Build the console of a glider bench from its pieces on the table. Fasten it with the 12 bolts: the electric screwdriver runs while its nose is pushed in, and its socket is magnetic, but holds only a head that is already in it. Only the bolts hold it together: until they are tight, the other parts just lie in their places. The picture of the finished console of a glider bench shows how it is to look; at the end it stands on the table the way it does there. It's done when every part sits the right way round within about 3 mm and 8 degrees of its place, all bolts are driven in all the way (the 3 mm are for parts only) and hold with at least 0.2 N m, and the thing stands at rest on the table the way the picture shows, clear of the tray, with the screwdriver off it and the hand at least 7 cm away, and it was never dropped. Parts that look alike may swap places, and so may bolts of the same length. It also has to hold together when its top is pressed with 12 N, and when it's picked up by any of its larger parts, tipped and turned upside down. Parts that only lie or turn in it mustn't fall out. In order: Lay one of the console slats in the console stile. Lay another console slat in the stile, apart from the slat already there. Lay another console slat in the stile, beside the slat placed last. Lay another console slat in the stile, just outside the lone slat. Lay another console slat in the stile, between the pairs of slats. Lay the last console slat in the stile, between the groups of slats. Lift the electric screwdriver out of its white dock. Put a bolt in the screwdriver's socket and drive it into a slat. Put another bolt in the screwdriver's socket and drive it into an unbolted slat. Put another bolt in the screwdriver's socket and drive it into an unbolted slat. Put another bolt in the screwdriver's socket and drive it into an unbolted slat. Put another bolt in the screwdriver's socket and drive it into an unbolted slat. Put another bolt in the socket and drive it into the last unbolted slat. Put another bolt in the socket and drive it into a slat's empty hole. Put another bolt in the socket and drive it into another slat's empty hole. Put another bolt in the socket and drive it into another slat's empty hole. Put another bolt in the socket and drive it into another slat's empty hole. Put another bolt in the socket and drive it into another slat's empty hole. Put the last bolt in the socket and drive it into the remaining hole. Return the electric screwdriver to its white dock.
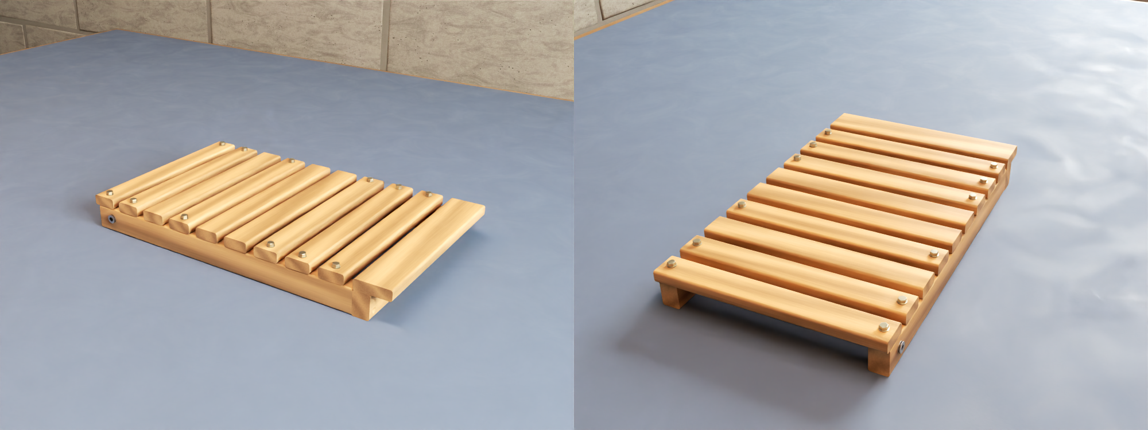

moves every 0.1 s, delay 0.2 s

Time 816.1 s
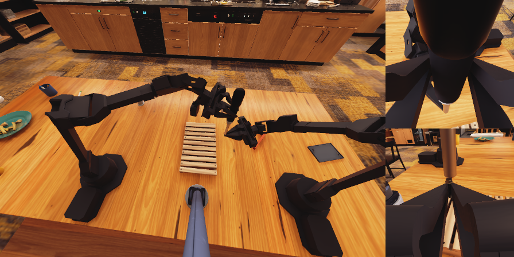C554 R535617334401509486486502599002 L538584331584544469462507408029

R499473503504500506500 L496488499501500498500
R498469503505500508500 L496492499501500499500
R498467503 L496494498501501500500
R498467503
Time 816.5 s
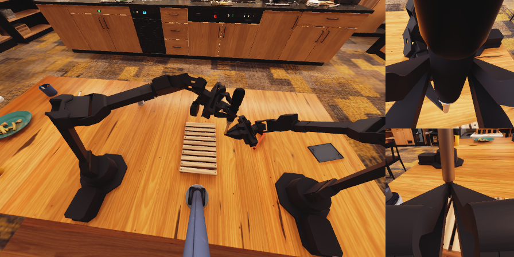C554 R535616334401509486486502599002 L538584332584544469463507408029

R497468503
hold
R498471502
L497494499501500499500
